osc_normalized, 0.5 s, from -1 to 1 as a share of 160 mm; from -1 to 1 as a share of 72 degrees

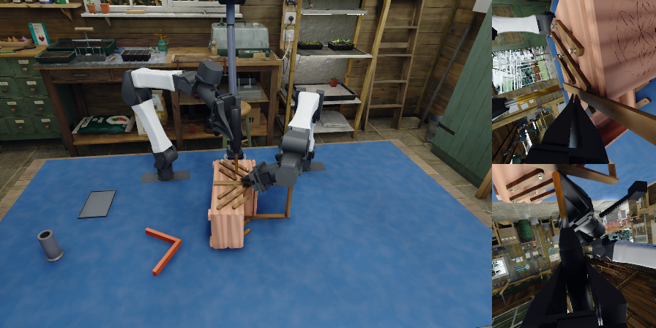R 322 -36 318, 83 48 -29, -49 87 2, 35. L 348 -13 173, -27 -84 -46, 45 31 -84, 3. Camera 1113 -134 744, -82 14 -55, 15 99 2

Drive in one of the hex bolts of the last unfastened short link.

[-0.161, 0.198, 0.047, -0.018, 0.009, 0.167, 0.34, 0.000, 0.000, 0.000, 0.000, 0.000, 0.000, 0.90]
